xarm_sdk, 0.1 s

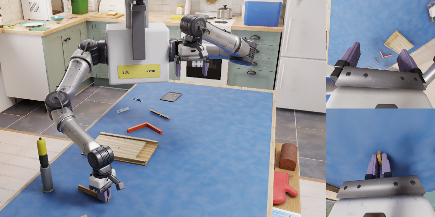R 632 -185 18, 0 1 -100, 77 -63 0, 10. L 507 166 461, 0 -1 -100, 0 -100 1, 94. Base. Camera 1749 -116 877, -90 13 -41, 14 99 0
right.set_servo_cartesian([632.1, -184.9, 18.5, -179.8, -0.3, 50.7])
right.set_gripper_position(91)
left.set_servo_cartesian([507.3, 165.8, 460.6, 179.6, 0.0, 0.1])
left.set_gripper_position(850)
base.move(0.0, 0.0, 0.0)

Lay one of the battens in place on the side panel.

right.set_gripper_position(1)
left.set_servo_cartesian([507.4, 165.8, 460.9, 179.6, 0.0, 0.1])
base.move(-0.1, 0.1, 0.0)
